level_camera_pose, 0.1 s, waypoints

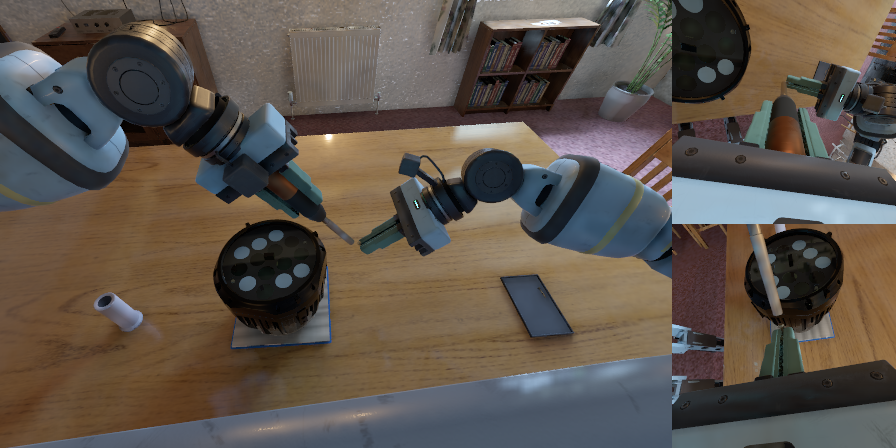R 55 387 291, -76 65 -9, -12 0 99, 2. L -46 273 278, 57 82 8, 81 -57 10, 30. Base. Camera 630, 0 75 66, 100 0 0
R514597323424565491488500599002 L489568320557582508581443510030 B500500500

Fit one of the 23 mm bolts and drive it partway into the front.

R514597322424565491488500599000 L489568319556582509582443510001
